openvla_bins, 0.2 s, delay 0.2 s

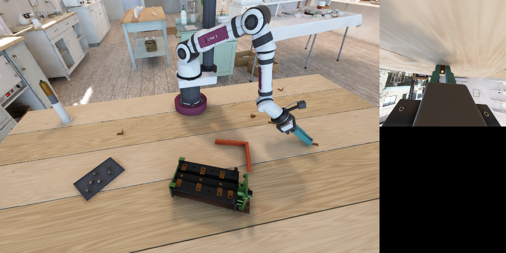R 477 55 695, 79 59 17, 33 -64 69, 13. Camera 539, -4 -75 -66

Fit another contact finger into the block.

128 119 120 128 127 127 28
